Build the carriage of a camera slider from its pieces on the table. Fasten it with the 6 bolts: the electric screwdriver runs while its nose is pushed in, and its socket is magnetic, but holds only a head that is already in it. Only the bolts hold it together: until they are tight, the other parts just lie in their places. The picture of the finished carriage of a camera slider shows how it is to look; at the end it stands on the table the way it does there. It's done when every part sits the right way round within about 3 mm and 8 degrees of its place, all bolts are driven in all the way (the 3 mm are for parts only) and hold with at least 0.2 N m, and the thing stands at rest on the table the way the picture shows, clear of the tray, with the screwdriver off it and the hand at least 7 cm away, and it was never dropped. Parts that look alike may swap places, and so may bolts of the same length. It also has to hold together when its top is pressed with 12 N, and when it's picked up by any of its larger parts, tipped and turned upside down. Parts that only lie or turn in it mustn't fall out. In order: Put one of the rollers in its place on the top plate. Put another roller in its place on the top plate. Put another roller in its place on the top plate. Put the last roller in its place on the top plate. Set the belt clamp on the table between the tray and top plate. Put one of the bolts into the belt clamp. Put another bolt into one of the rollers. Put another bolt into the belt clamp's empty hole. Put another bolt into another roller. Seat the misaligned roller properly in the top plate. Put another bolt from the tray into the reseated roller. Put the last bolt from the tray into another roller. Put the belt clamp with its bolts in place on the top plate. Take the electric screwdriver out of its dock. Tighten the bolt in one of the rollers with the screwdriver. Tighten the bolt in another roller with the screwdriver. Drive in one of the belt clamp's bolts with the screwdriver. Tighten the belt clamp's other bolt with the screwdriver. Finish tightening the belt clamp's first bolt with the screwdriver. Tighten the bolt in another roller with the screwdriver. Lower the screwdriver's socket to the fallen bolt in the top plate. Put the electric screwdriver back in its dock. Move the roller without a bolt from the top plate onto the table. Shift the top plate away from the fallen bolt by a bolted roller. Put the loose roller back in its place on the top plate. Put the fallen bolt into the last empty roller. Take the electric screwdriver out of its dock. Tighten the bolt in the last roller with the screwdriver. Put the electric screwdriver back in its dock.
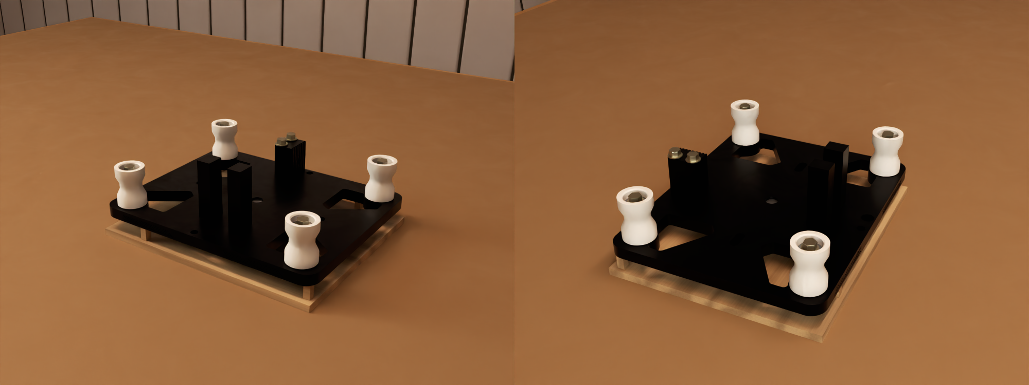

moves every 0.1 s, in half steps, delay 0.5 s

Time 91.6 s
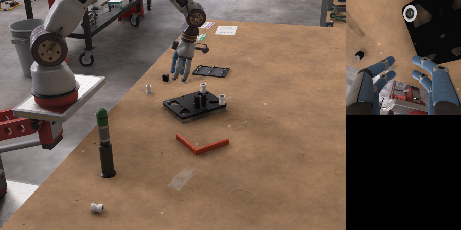C528 R492708730477597504517508402036t518474647i518526647m482527646r482473647e444574709

R451538517500492494500
R472538510
R489528504
hold
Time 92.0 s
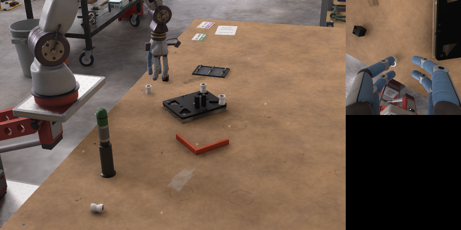C528 R471711738495600500538502407036t518474647i518526647m482527646r482473647e431567715

hold
hold
hold
hold
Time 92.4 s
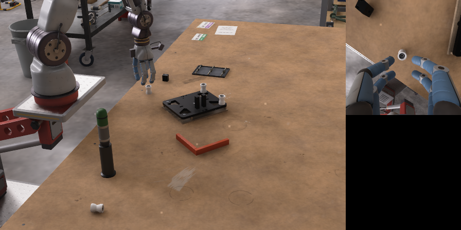C528 R462719741500600499543499410036t518474647i518526647m482527646r482473647e432570721

hold
hold
hold
hold
hold
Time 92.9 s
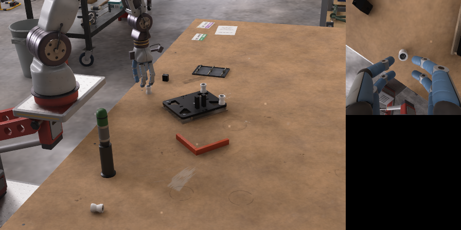C528 R462719741500600500543500410036t518474647i518526647m482527646r482473647e432570721

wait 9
R499506498
R497516499
R497526499
R499532498
R502534499
R502530499
R501522502
hold
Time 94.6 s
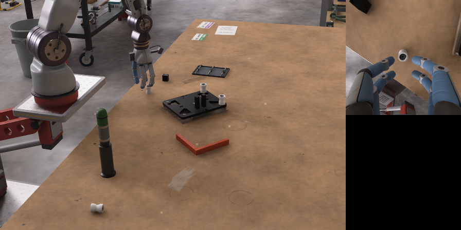C528 R462722741500600500543500410036t518474647i518526647m482527646r482473647e434571722

R500502500
hold
Rt500504500i500497500m500497500r500503500
Rt500507500i500494500m500494500r500507500
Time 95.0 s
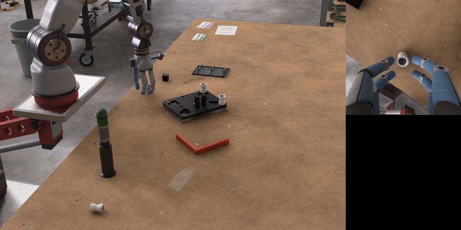C528 R462728741499600499543500410036t518474647i518526647m482527646r482473647e439575725

Rt500510500i500490500m500491500r500510500
Rt500510500i500489500m500489500r500511500
Rt500505500i500495500m500490500r500505500
Rm500495500r500505500
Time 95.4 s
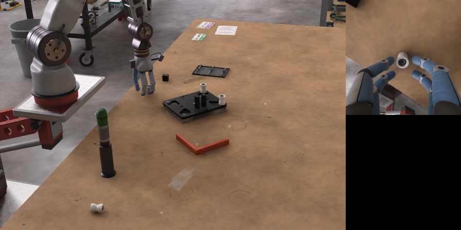C528 R462729741500600500543500410035t518474647i518526647m482526646r482474647e439576725

Rt500503499i500496499m500499499r500502499
Rt500507497i500490496m500495497r500508497
Rt500511496i500485494m500490495r500512495
Rt500512495i500483493m500488495r500513494
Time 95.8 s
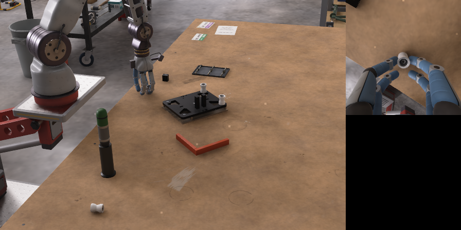C528 R462729741500600500543500410017t518484647i518517647m482516647r482484647e439576725

Ri500484494r500509496
Rr500505498
hold
hold
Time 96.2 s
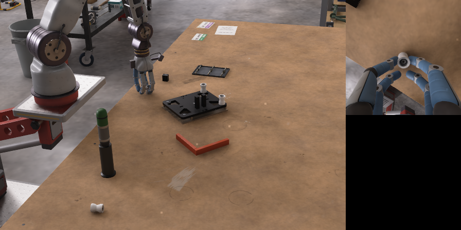C528 R462729741500600500543500410015t518485647i518516646m482510644r482491644e439576725

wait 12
R500492500
R502476499
R508458491
R515444476
R526442453499500498500
R539452428
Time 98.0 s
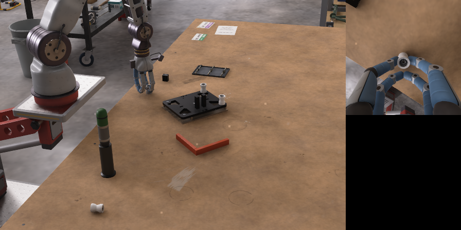C528 R462728741500600500543500410014t518486646i518516646m482506643r482494643e439575725

R546466413497500499500
R549482407496500499500
R548492412
R549500420497500499500
